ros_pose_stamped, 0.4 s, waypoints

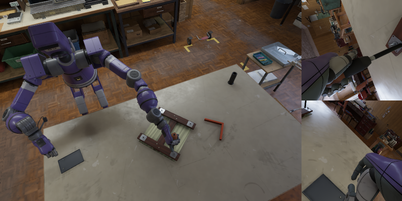R 559 -210 172, 0 0 -100, 94 35 0, 4, tips 18 33 106, 18 61 108, 6 43 74, -10 40 66. L 795 481 185, 47 82 -33, -85 52 9, 0, tips 65 -96 79, 21 -30 71, 5 -26 64, -11 -25 57. Base. Camera 1136 202 1119, -58 19 -79, 37 93 -5
right_pose: {position: {x: 0.5588, y: -0.2104, z: 0.1715}, orientation: {x: 0.572, y: 0.820, z: -0.001, w: 0.002}}
right_gripper: {position: 0.0042}
right_thumb: {thumb_x: 0.0176, thumb_y: 0.0328, thumb_z: 0.1065}
right_index: {index_x: 0.0181, index_y: 0.0609, index_z: 0.1082}
right_middle: {middle_x: 0.0064, middle_y: 0.0432, middle_z: 0.0739}
right_ring: {ring_x: -0.0099, ring_y: 0.0403, ring_z: 0.0662}
left_pose: {position: {x: 0.7953, y: 0.4814, z: 0.1845}, orientation: {x: -0.376, y: 0.724, z: 0.313, w: 0.486}}
left_gripper: {position: 0.0000}
left_thumb: {thumb_x: 0.0648, thumb_y: -0.0957, thumb_z: 0.0791}
left_index: {index_x: 0.0213, index_y: -0.0297, index_z: 0.0714}
left_middle: {middle_x: 0.0053, middle_y: -0.0255, middle_z: 0.0640}
left_ring: {ring_x: -0.0112, ring_y: -0.0253, ring_z: 0.0568}
base: {forward: 0.0000, left: 0.0000, turn_left: 0.000}

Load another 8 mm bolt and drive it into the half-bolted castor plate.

right_pose: {position: {x: 0.5582, y: -0.2108, z: 0.1718}, orientation: {x: 0.572, y: 0.820, z: -0.001, w: 0.002}}
right_thumb: {thumb_x: 0.0177, thumb_y: 0.0326, thumb_z: 0.1070}
right_index: {index_x: 0.0181, index_y: 0.0608, index_z: 0.1081}
right_ring: {ring_x: -0.0099, ring_y: 0.0400, ring_z: 0.0665}
left_pose: {position: {x: 0.7935, y: 0.4804, z: 0.1865}, orientation: {x: -0.377, y: 0.724, z: 0.312, w: 0.486}}
left_thumb: {thumb_x: 0.0643, thumb_y: -0.0963, thumb_z: 0.0798}
left_index: {index_x: 0.0214, index_y: -0.0296, index_z: 0.0686}
left_middle: {middle_x: 0.0057, middle_y: -0.0289, middle_z: 0.0606}
left_ring: {ring_x: -0.0116, ring_y: -0.0274, ring_z: 0.0531}
base: {forward: -0.0001, left: 0.0001, turn_left: 0.000}
